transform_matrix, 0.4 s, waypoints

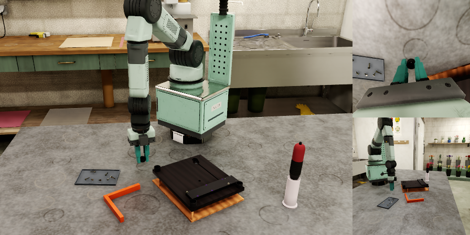R 349 30 46, -1 0 -100, -85 53 0, 21. Camera 1141 840 712, -71 -58 -40, -63 78 0
matrix: -0.529 -0.849 -0.006 0.349 -0.849 0.529 -0.002 0.030 0.005 0.004 -1.000 0.046; gripper: 0.021

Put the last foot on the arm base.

matrix: -0.645 -0.764 -0.005 0.286 -0.764 0.645 -0.004 0.106 0.006 0.002 -1.000 0.070; gripper: 0.000
